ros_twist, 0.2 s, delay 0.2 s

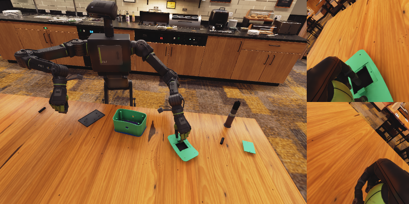R 509 -218 162, 0 0 -100, 100 -3 0, 0, tips 16 42 107, 19 50 108, 6 44 67, -10 42 59, -22 40 54. L 649 398 44, 5 1 -100, -95 -30 -5, 12, tips 15 -28 124, 15 -66 125, 6 -43 74, -10 -40 66, -22 -39 60. Base. Camera 1233 146 748, -80 13 -59, 12 99 5

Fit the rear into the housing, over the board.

right_twist: {linear: {x: 0.000, y: 0.000, z: 0.000}, angular: {x: 0.00, y: 0.00, z: 0.00}}
right_gripper: {position: 0.000}
right_thumb: {thumb_x: 0.000, thumb_y: 0.000, thumb_z: 0.000}
right_index: {index_x: 0.000, index_y: 0.000, index_z: 0.000}
right_middle: {middle_x: 0.000, middle_y: 0.000, middle_z: 0.000}
right_ring: {ring_x: 0.000, ring_y: 0.000, ring_z: 0.000}
right_little: {little_x: 0.000, little_y: 0.000, little_z: 0.000}
left_twist: {linear: {x: 0.000, y: 0.000, z: 0.000}, angular: {x: 0.00, y: 0.00, z: 0.00}}
left_gripper: {position: 0.012}
left_thumb: {thumb_x: 0.000, thumb_y: 0.000, thumb_z: 0.000}
left_index: {index_x: 0.000, index_y: 0.000, index_z: 0.000}
left_middle: {middle_x: 0.000, middle_y: 0.000, middle_z: 0.000}
left_ring: {ring_x: 0.000, ring_y: 0.000, ring_z: 0.000}
left_little: {little_x: 0.000, little_y: 0.000, little_z: 0.000}
cmd_vel: {linear: {x: 0.000, y: 0.000}, angular: {z: 0.00}}
